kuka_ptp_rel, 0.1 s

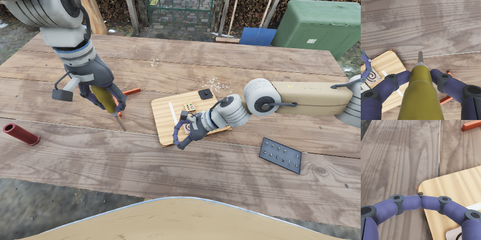R joints 73 26 -97 106 -34 -9 160, 340 24 90, 3 70 -71, 100 -5 0, 0, tips 0 -7 129, 0 6 130. L joints 132 22 -113 116 -68 30 81, 342 186 263, 0 1 -100, 19 98 1, 22, tips 0 19 146, 0 -19 146. Torso joints 486. Base. Head 0 57. Camera 93 0 582, 54 0 -84, 0 -100 0

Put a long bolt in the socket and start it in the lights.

R: PTP_REL {A1 -1.77, A2 -0.29, A3 0.41, A4 -0.39, A5 2.29, A6 -0.52, A7 -1.14}
L: GRIP(7.1)
